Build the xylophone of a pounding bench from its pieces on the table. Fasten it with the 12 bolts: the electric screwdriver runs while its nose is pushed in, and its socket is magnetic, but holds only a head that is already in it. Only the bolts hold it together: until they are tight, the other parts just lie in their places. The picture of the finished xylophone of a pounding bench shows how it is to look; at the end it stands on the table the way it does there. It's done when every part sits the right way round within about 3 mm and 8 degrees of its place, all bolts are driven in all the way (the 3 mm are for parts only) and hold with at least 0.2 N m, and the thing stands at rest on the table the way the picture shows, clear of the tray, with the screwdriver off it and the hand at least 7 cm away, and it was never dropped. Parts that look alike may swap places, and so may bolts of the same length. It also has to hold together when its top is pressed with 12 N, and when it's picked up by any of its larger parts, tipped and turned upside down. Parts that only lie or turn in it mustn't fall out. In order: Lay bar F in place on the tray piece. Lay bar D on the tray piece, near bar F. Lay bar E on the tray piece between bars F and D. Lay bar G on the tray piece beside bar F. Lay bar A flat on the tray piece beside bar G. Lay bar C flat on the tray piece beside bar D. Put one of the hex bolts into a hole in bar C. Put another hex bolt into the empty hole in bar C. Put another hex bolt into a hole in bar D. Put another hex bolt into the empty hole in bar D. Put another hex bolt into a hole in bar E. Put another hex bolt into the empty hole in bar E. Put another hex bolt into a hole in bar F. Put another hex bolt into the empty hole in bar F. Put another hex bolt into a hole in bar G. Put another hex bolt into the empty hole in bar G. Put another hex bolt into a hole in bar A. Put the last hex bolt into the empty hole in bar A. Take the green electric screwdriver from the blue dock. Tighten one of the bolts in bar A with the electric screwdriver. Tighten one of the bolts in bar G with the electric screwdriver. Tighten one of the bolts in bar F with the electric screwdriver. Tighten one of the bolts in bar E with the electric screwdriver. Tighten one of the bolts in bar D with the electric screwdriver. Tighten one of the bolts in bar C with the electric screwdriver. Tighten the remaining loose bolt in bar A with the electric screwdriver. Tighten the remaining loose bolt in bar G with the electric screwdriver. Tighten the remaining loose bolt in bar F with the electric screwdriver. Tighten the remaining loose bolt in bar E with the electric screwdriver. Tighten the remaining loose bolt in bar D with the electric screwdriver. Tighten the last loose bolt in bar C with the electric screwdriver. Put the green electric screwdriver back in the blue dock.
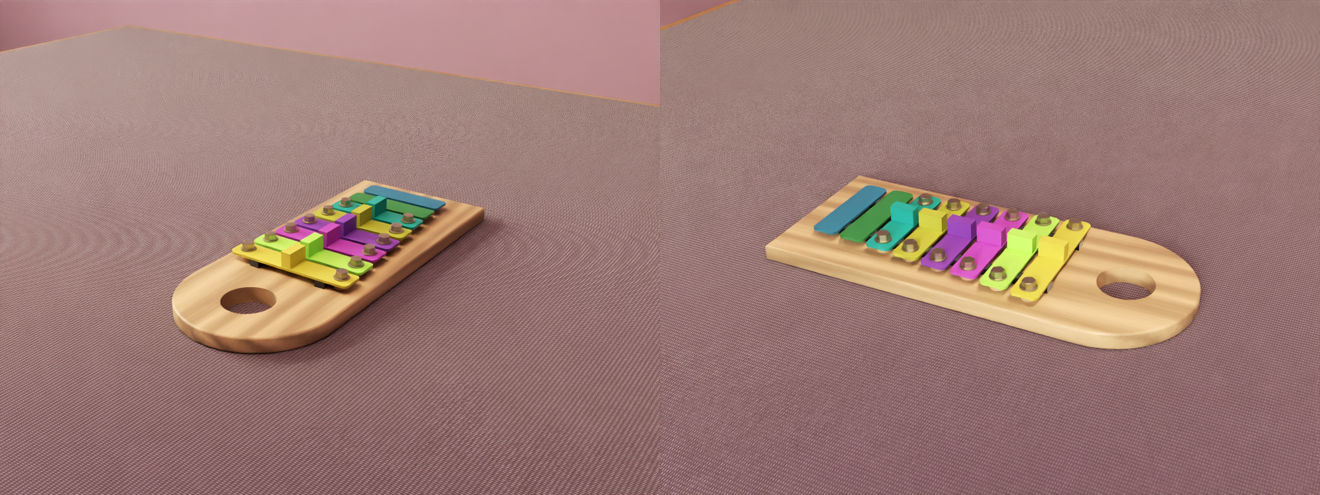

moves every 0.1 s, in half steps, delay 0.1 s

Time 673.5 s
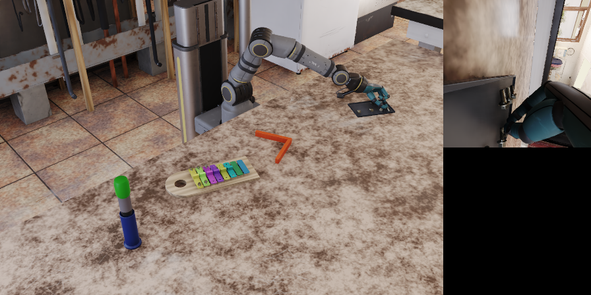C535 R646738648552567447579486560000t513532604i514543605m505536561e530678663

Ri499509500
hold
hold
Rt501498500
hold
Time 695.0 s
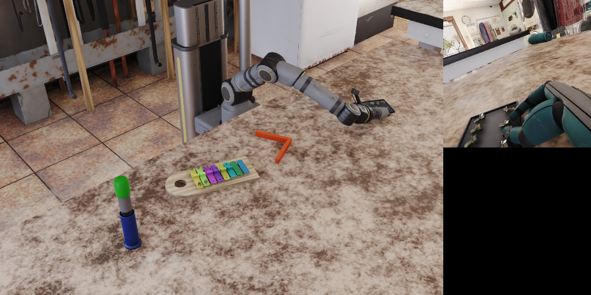C535 R639739641526543586596500471004t511527604i513551605m505537562e538694643

R503500507
R504500505500498500500
R509496501500488500500t501499501
R510496499500480500500
R507496497500482500500t501500500
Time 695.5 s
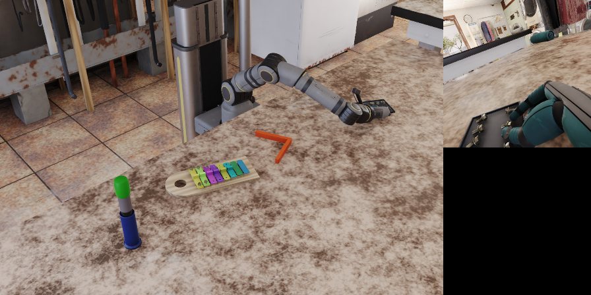C535 R640739642523543587597500474005t512526605i513551605m505537562e539695643

Rt501501500
R498500499
R495502501
hold
hold
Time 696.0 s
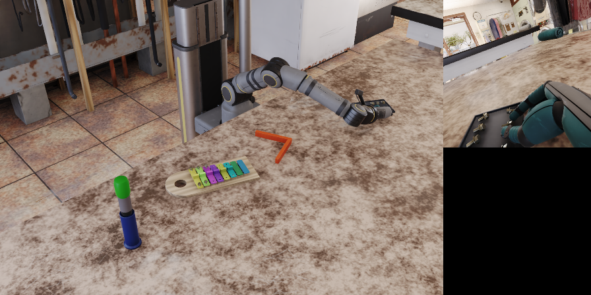C535 R641739642518543588598500480005t513527605i513551605m505537562e541698642

hold
hold
hold
hold
hold
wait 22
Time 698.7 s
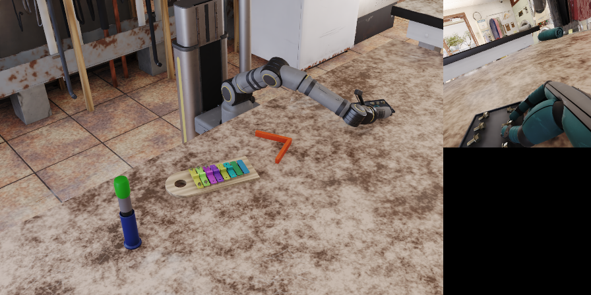C535 R640739642518543588598500480005t513527605i513551605m505537562e541698642

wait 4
R498500499499500495500
R499502497496500484500
R499502497494500478500
hold
hold
Rt498501499
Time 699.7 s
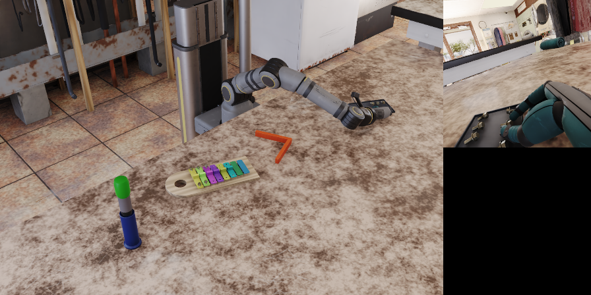C535 R640739642522544587598490480005t514526605i513551605m505537562e540698641

hold
hold
Rt499504500i501495500
hold
Rt499504500i501494500
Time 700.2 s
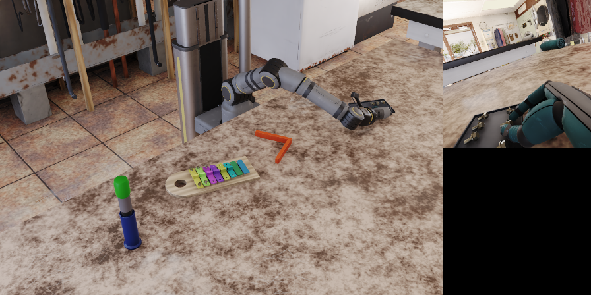C535 R640739642522544587597490480001t514529605i514549606m505537562e540698641

Rt498501499i500498499
Rm500500499
Rt499501499
hold
Rm500500499
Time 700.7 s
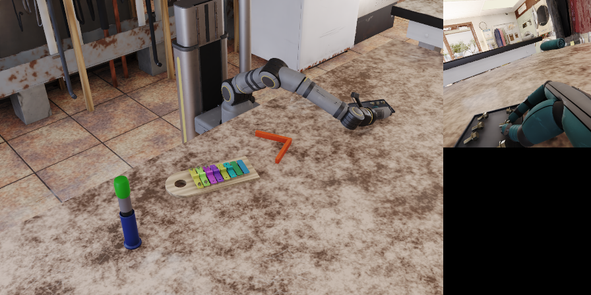C535 R641739642522544587597490480001t514529604i513548605m505537561e540698641

hold
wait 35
R498498499
R498496499
R498492499
R500488500496500502500
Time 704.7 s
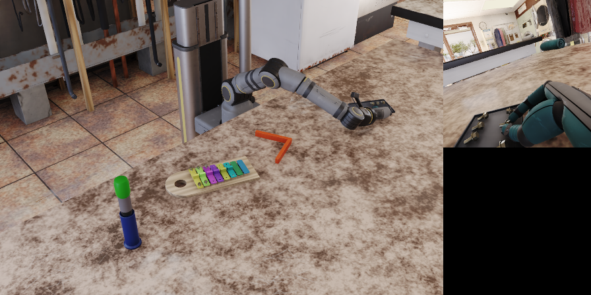C535 R640739642522544587597490480001t514529604i513548605m505537561e540698641

R500482500491500504500
R500478500483502509500
R499474502477502512500
R499474502469502517500
R497472501465504516500
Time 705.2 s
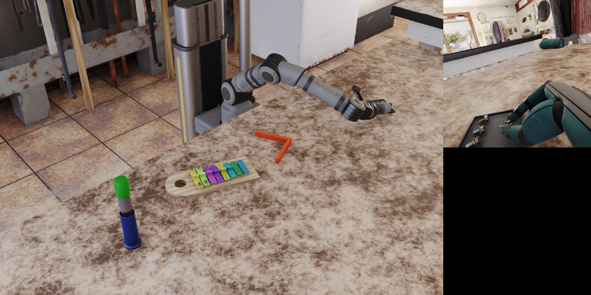C535 R640736642520553582598493480001t513529604i513548605m505537561e539695643

R490468497464504518500
R482462491467506515500
R471458483471508513500
R462458475478512510500
R448460466484514507500
